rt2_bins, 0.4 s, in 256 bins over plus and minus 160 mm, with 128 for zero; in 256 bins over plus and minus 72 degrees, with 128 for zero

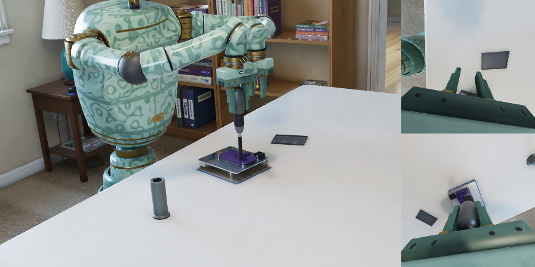R 604 -134 983, -2 0 -100, -34 -94 0, 35. L 461 189 921, 0 0 -100, 100 0 0, 34. Base. Camera 1507 -1424 1476, -59 73 -34, 79 61 -8

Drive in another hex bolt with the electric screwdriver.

0 77 136 133 128 128 128 196 128 128 128 128 128 128 177 128 128 128
